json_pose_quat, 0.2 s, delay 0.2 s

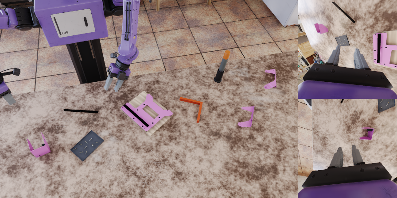R 500 -329 1048, 0 0 -100, 91 42 0, 30. L 505 118 983, 26 -52 -81, 0 84 -54, 44. Base. Camera 1258 108 1932, -55 15 -82, 26 97 0
{"right": {"position": [0.500, -0.329, 1.048], "rotation": [0.001, 0.537, 0.843, 0.001], "gripper": 0.030}, "left": {"position": [0.505, 0.118, 0.983], "rotation": [0.128, -0.036, 0.951, -0.279], "gripper": 0.044}, "base": [0.000, 0.000, 0.000]}

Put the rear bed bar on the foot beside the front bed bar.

{"left": {"position": [0.489, 0.096, 0.989], "rotation": [0.087, -0.323, 0.877, -0.344]}}
